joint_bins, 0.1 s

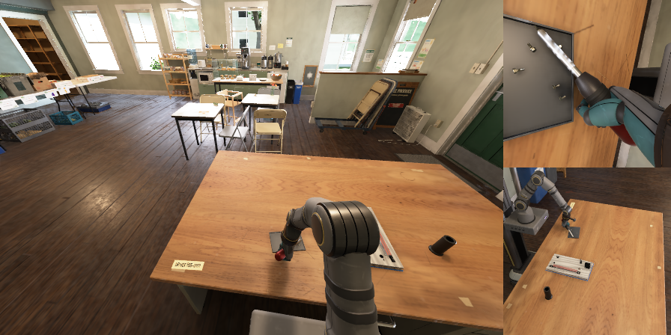R joints -13 31 -4 116 23 47 120, 390 116 22, 18 64 -75, -64 -50 -58, 0, tips 31 55 86, 17 30 60, 5 29 60. Torso joints 506. Base. Camera 26 170 733, 80 11 -59, 13 -99 0

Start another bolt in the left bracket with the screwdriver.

129 128 128 129 125 129 122 0 128 128 128 128 128 128 128 128 128 128 128 128 128
